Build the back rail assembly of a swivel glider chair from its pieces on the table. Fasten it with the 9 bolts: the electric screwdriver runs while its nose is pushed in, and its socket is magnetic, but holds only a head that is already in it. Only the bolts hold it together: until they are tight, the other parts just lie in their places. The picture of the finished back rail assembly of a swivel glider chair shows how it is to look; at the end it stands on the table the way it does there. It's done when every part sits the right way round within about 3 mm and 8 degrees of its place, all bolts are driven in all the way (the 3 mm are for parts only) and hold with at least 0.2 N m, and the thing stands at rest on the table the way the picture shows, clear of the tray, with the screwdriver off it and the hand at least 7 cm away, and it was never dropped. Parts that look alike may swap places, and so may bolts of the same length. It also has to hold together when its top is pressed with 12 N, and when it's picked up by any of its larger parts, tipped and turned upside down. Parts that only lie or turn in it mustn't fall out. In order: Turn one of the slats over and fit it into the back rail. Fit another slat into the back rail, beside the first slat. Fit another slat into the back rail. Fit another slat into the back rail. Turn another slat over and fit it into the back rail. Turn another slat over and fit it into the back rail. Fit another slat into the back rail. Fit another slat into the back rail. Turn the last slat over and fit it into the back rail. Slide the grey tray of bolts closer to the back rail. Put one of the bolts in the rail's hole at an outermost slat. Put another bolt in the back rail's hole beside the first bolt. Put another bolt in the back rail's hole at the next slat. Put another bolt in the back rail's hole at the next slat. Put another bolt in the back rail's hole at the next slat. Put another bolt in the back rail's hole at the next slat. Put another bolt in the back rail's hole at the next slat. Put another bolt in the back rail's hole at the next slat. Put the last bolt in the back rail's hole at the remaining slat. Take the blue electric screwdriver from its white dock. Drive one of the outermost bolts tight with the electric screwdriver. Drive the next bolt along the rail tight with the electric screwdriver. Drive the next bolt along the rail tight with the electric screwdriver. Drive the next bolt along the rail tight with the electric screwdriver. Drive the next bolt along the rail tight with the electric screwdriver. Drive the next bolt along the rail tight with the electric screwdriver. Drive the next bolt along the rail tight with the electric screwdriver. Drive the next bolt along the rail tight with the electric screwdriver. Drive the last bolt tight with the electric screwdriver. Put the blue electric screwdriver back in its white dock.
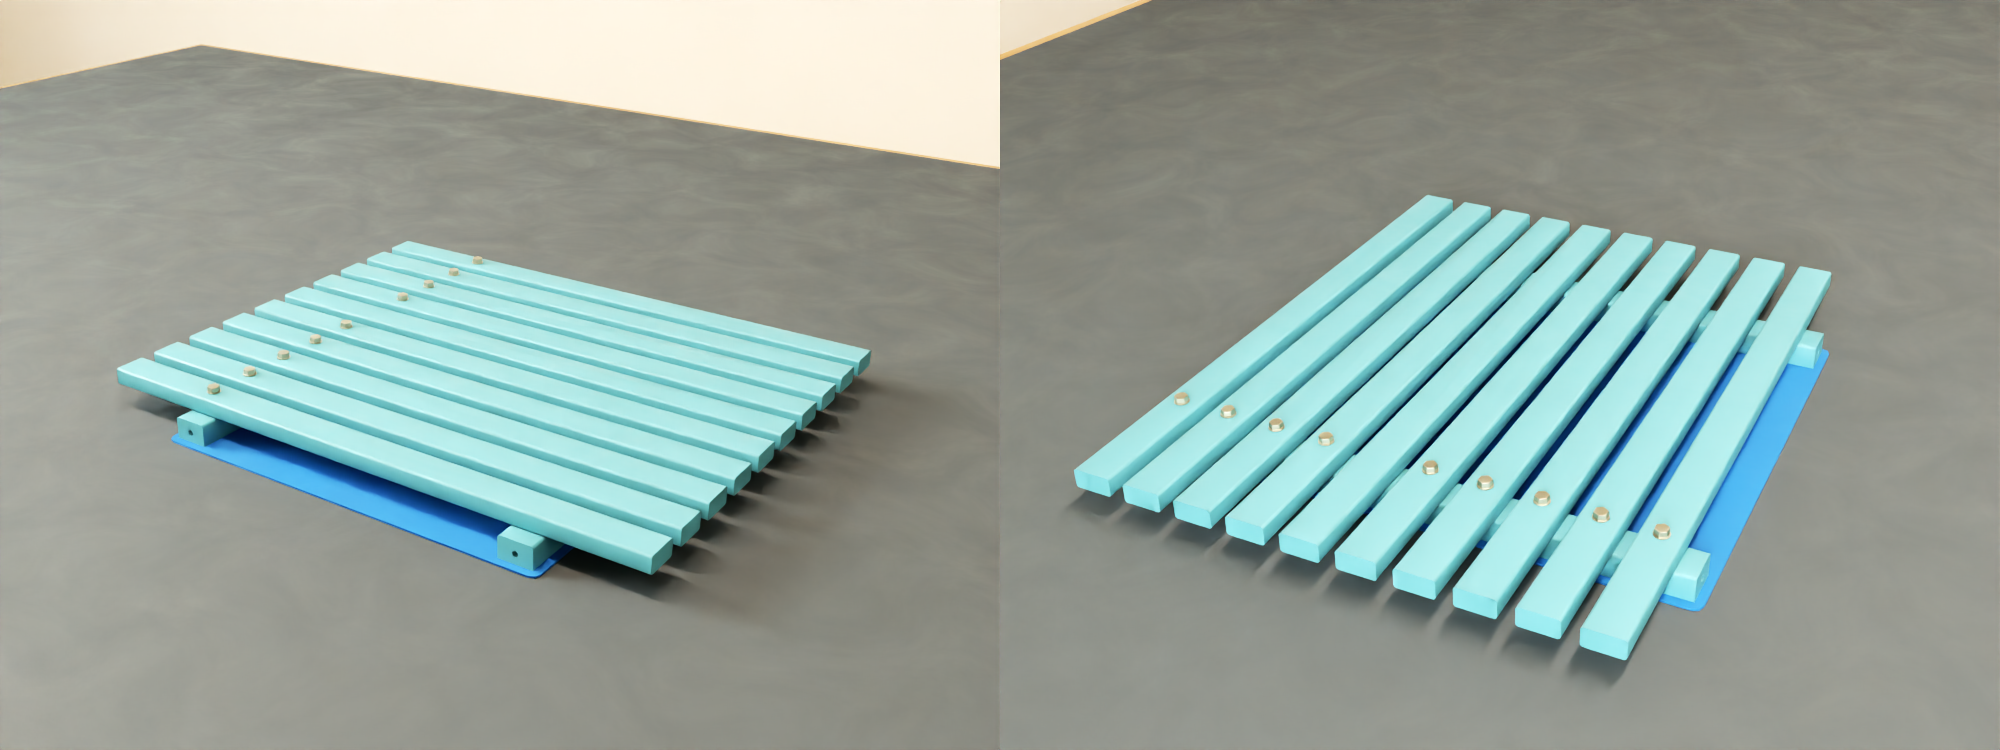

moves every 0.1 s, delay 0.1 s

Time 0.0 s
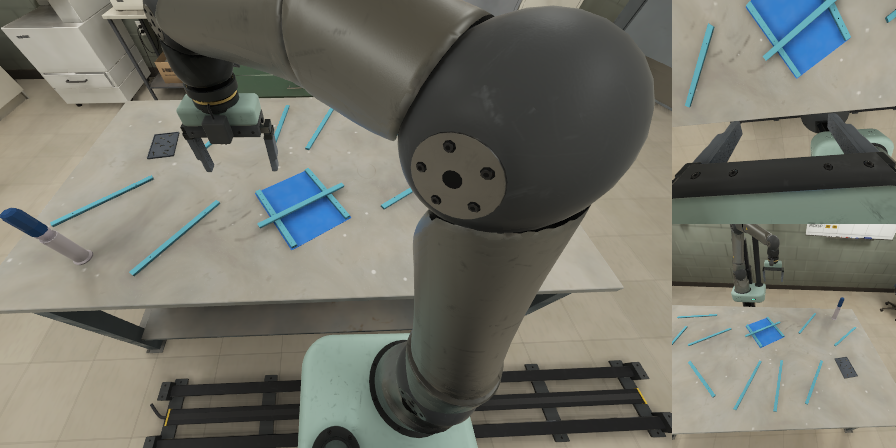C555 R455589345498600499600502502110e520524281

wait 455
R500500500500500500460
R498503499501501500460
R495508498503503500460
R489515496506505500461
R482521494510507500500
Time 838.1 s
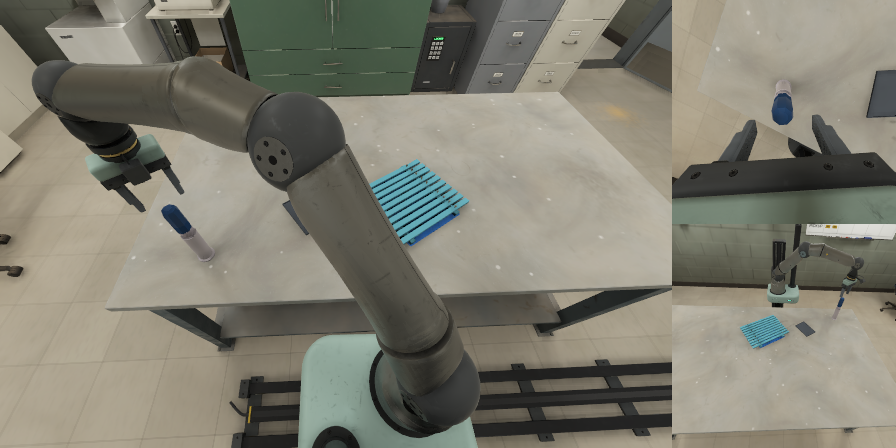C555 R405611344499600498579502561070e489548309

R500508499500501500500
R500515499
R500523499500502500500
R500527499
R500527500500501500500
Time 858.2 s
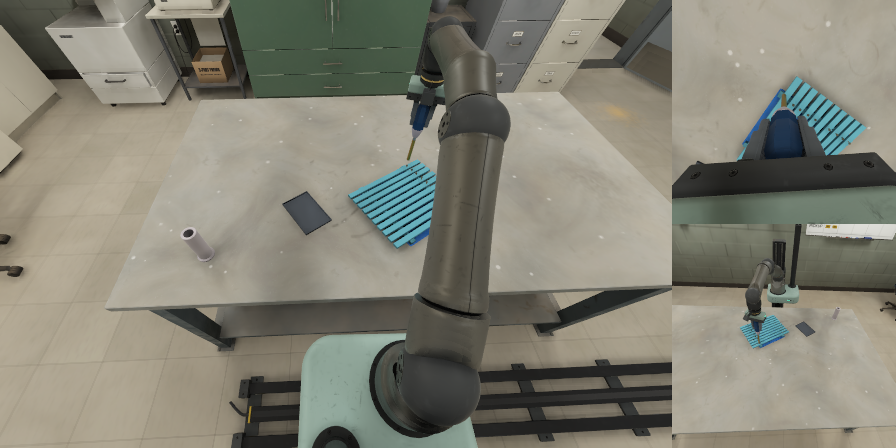C555 R563625432498600500596502472033e553566341

hold
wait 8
R500499500
hold
hold
hold
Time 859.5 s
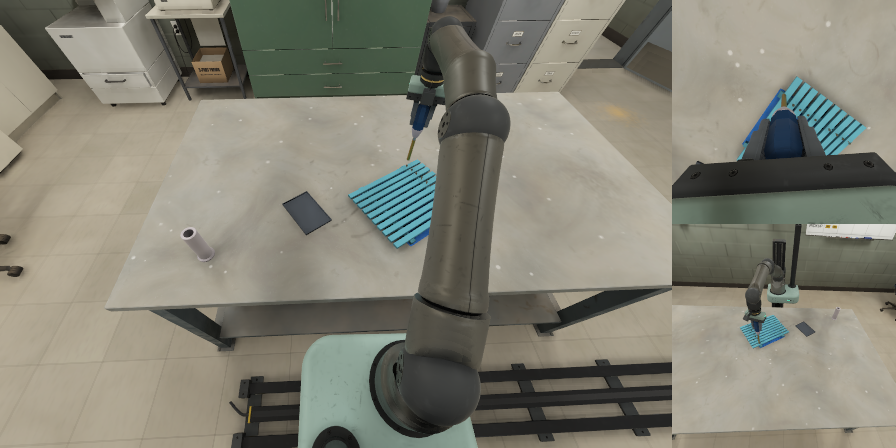C555 R563625432498600500596502472033e553566342

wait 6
R500500499
R499501495
R498503491
R498504491e504489492
R499504493
R500502497
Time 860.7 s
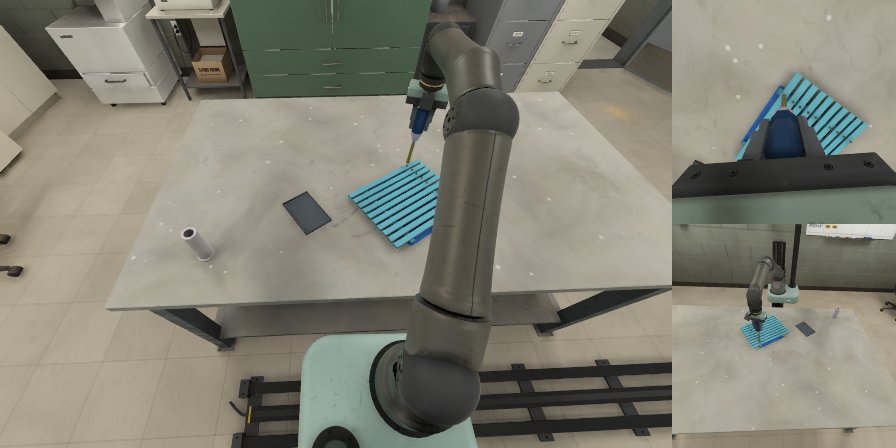C555 R562627429498600500596502472033e553562339

R499499499
hold
hold
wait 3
R500500500
R500502500
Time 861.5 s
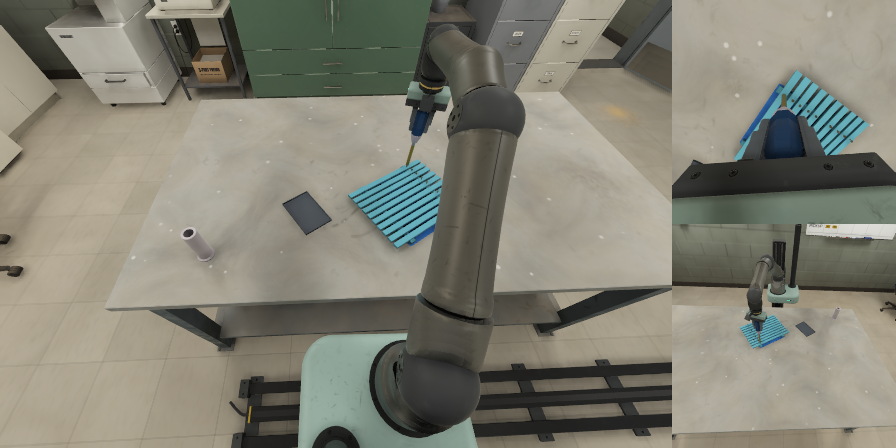C555 R562628428498600500596502472033e554561338

R500503500
R500502500
R500503501
hold
R500503501
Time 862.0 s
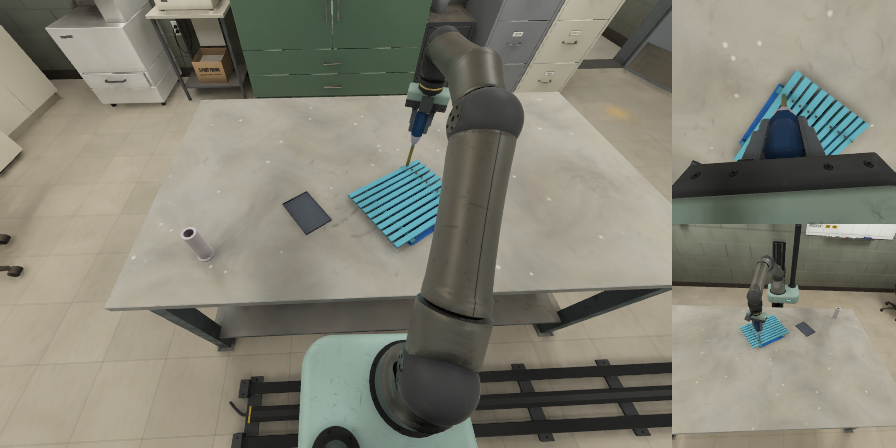C555 R562628429498600500596502472033e554562338

R500503501
hold
R500503501
hold
R500503501
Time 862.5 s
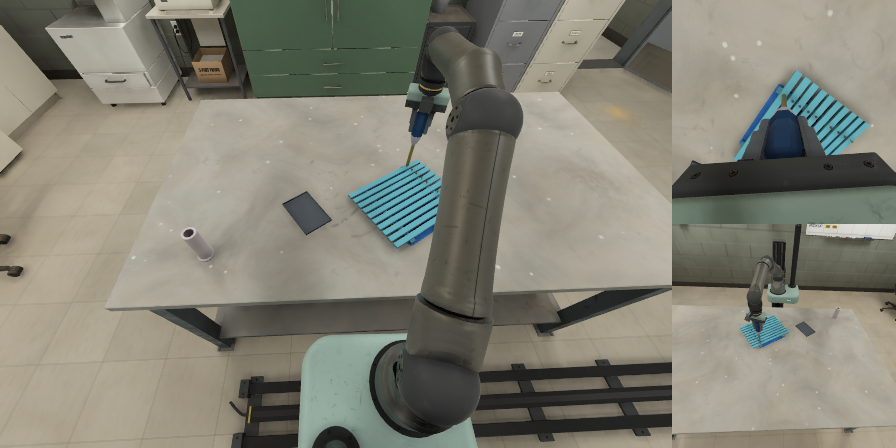C555 R562629429498600500596502472033e554562339

R500503500
hold
R500503500
hold
hold
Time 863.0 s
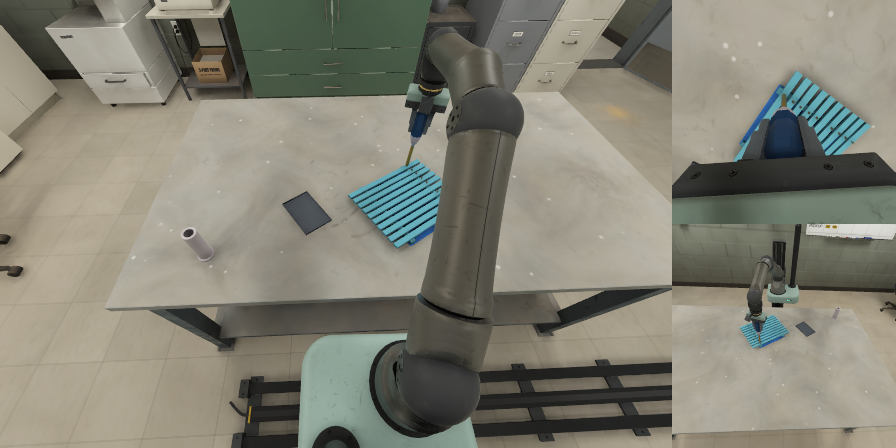C555 R562629429498600500596502472033e554562338

hold
hold
hold
hold
hold
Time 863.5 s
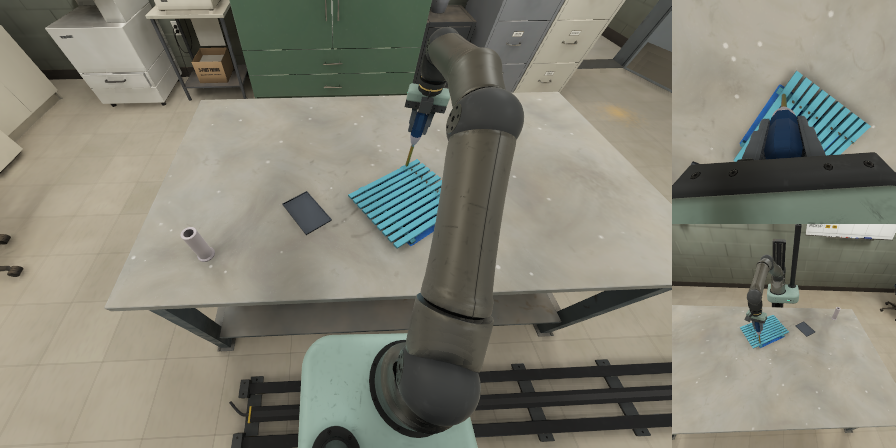C555 R562629429498600500596502472033e554562339

hold
hold
hold
hold
R500503500
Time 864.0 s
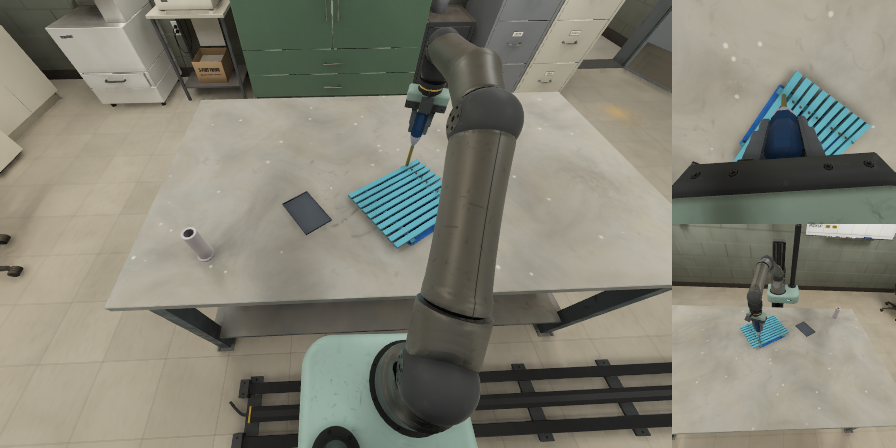C555 R562629429498600500596502472033e554562339

hold
hold
hold
hold
hold
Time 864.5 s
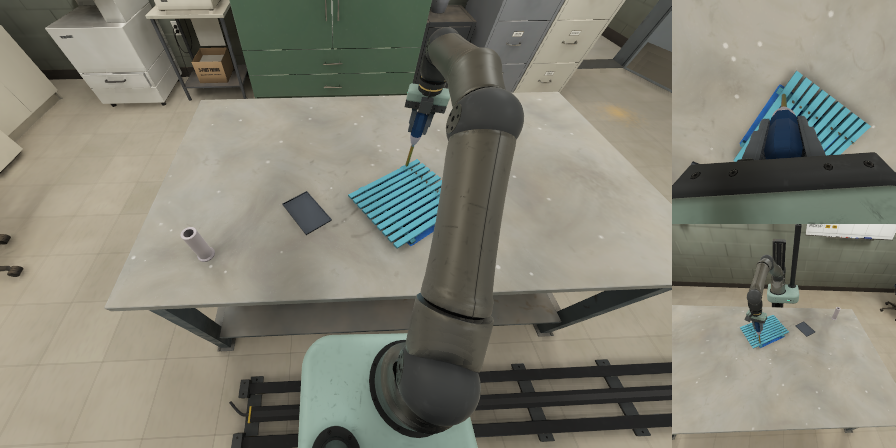C555 R562629429498600500596502472033e554562339

hold
hold
hold
hold
hold
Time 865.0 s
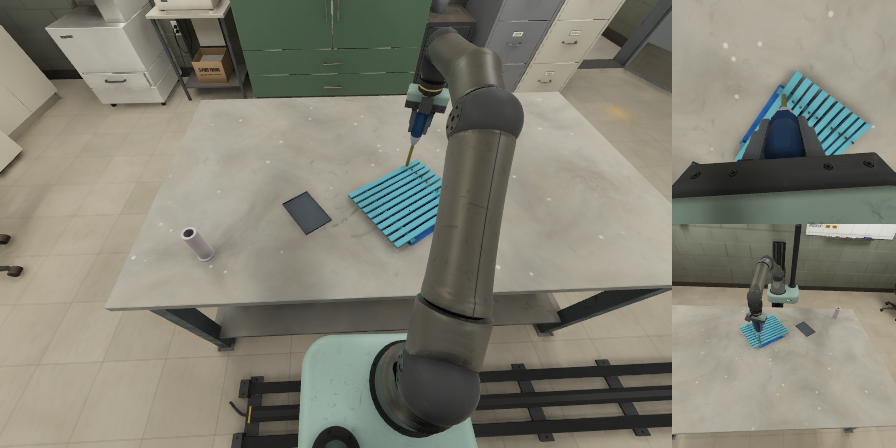C555 R562629429498600500596502472033e554562339

hold
hold
hold
hold
hold
hold
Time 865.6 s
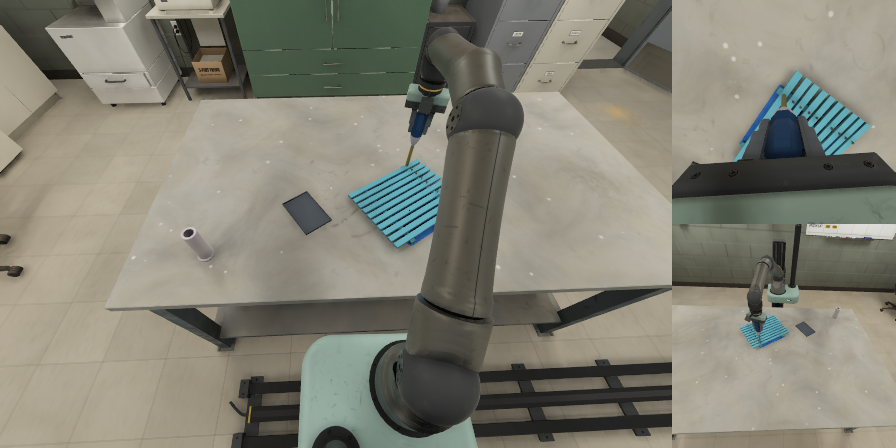C555 R562629429498600500596502472033e554562339

hold
hold
hold
hold
hold
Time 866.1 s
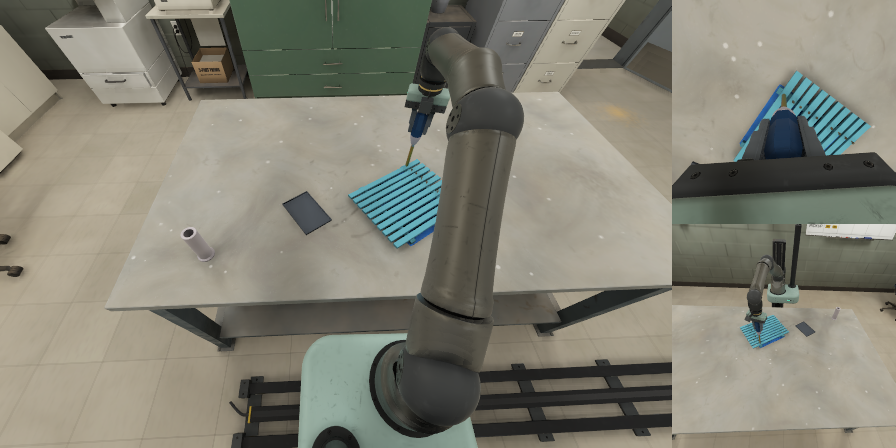C555 R562629429498600500596502472033e554562339

hold
hold
hold
hold
hold
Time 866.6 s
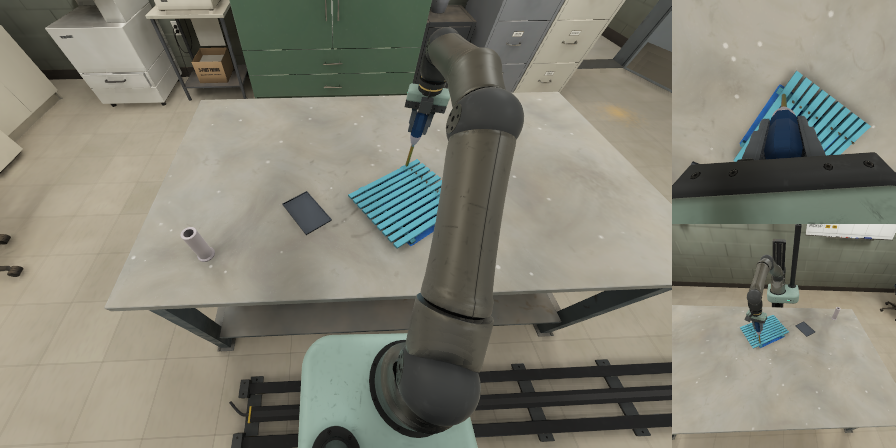C555 R562629429498600500596502472033e554562339

hold
hold
hold
hold
hold
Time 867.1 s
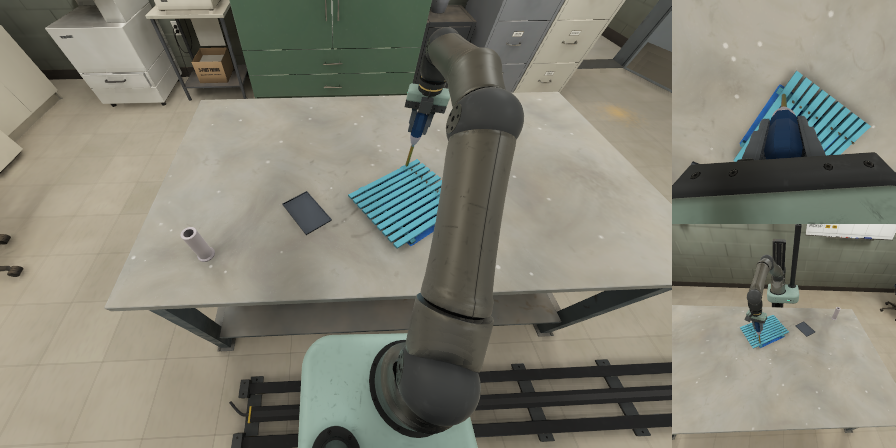C555 R562629429498600500596502472033e554562339

hold
hold
R500505500
hold
R500506501
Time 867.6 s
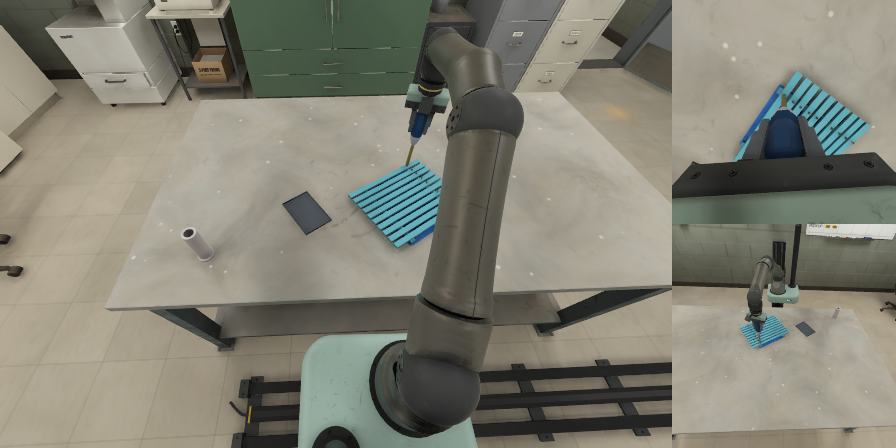C555 R562629429498600500596502472033e554562339

hold
R500506500
hold
hold
hold
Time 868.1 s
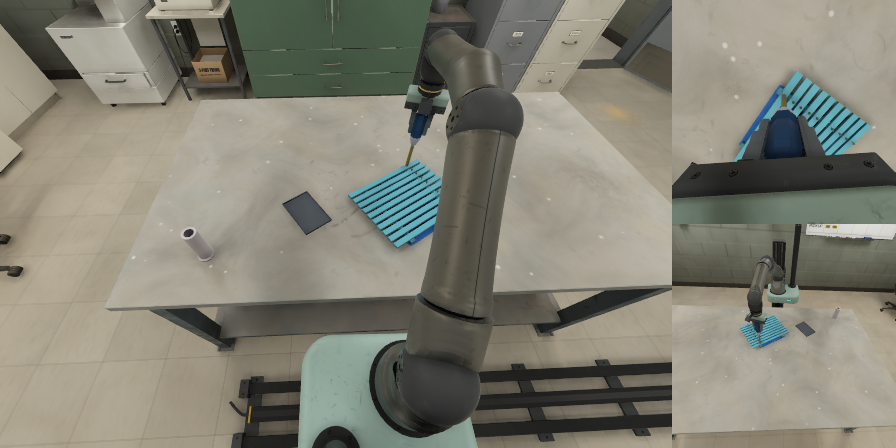C555 R562630429498600500596502472033e554562339

hold
hold
R500505500
hold
R500505500
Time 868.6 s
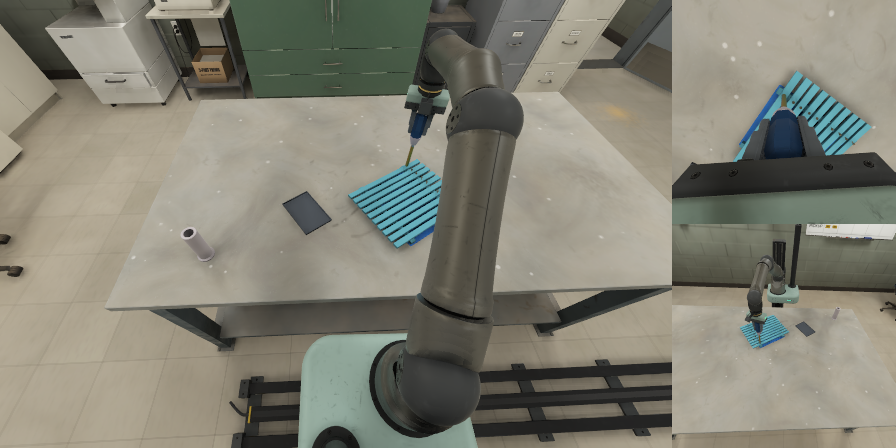C555 R562630429498600500596502472033e554562339

hold
hold
R500505500
hold
hold
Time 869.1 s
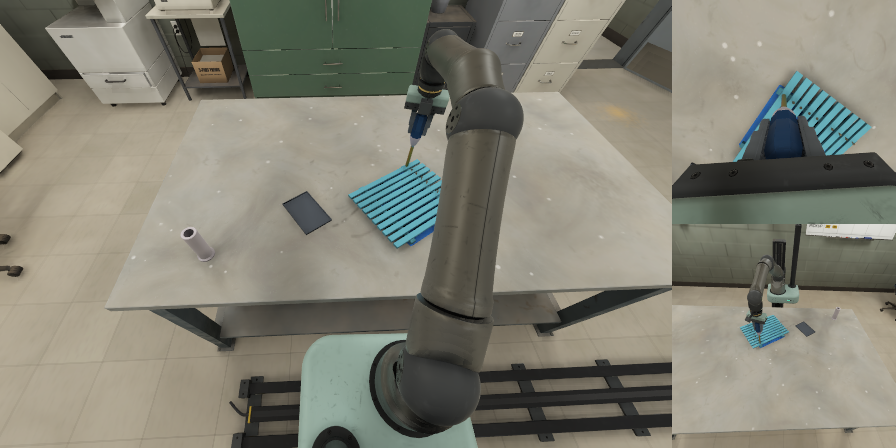C555 R562630429498600500596502472033e554562339

hold
R500506500
hold
hold
hold
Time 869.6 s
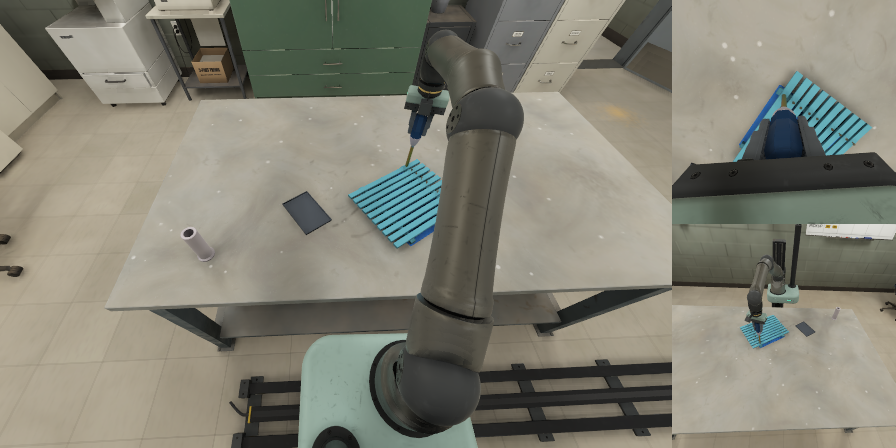C555 R562630429498600500596502472033e554562339

hold
hold
hold
hold
hold
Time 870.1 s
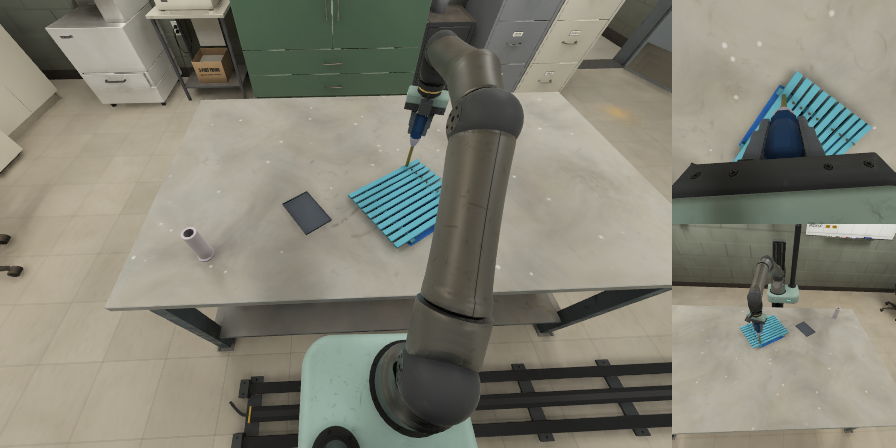C555 R562630429498600500596502472033e554562339

R500505500
hold
hold
hold
R500505500
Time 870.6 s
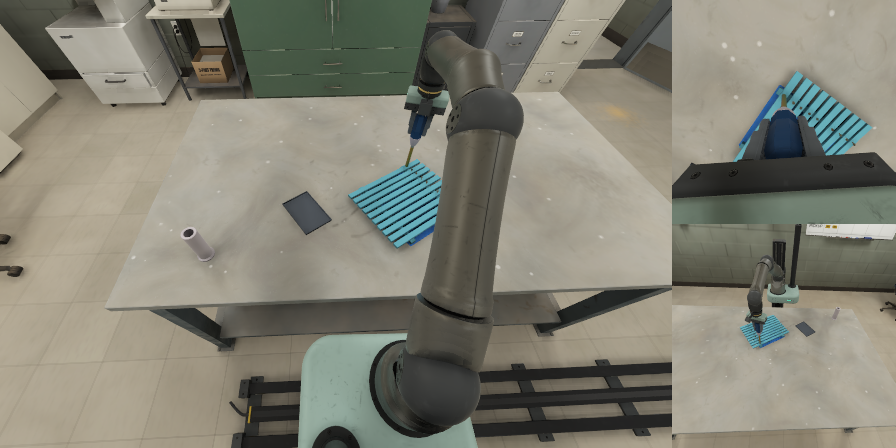C555 R562631429498600500596502472033e554562339

hold
hold
R500505500
hold
R500506500
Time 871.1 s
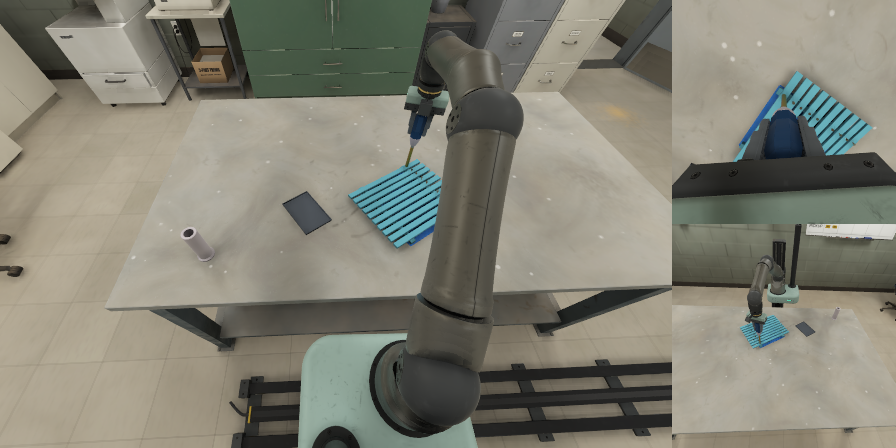C555 R562631429498600500596502472033e554562339

hold
hold
hold
hold
hold
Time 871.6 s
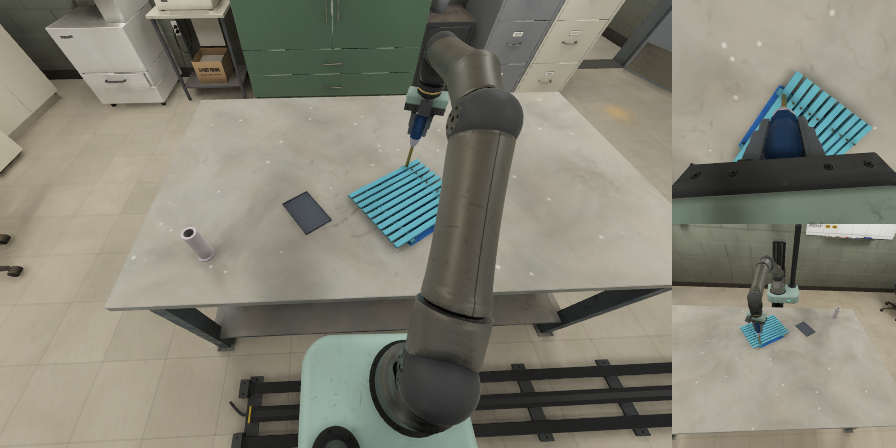C555 R562631429498600500596502472033e554562339

hold
hold
hold
hold
hold
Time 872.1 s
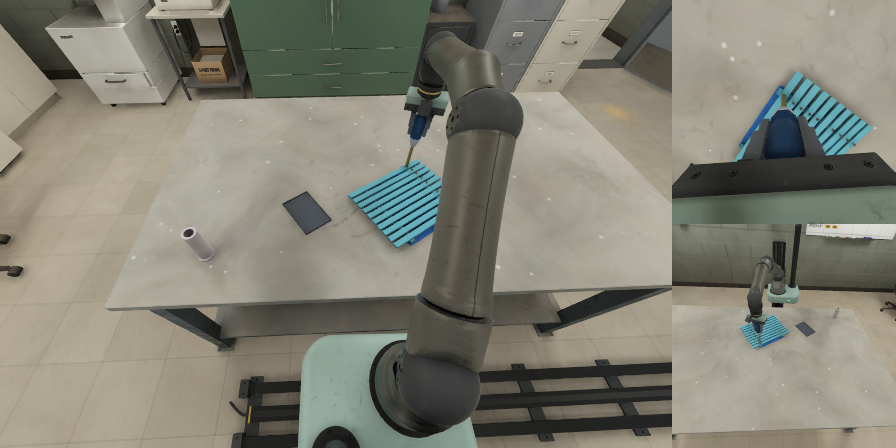C555 R562631429498600500596502472033e554562339

hold
hold
hold
hold
hold
